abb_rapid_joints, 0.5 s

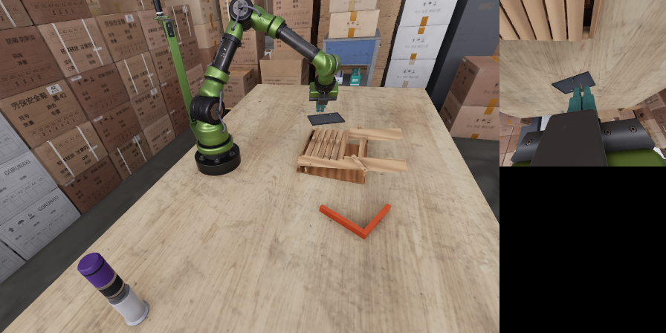R joints -29 37 -61 110 47 83 35, 435 -29 120, 29 44 -85, -83 56 0, 6. Camera -134 -724 504, 27 76 -60, 91 -40 -10
MoveAbsJ [-28.6,36.7,-60.8,109.6,46.8,83.0,35.5], vmax, fine, tool0;
g_MoveTo 6.1;

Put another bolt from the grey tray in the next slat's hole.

MoveAbsJ [-12.6,30.7,-58.8,124.3,56.1,88.9,17.3], vmax, fine, tool0;
g_MoveTo 0.1;
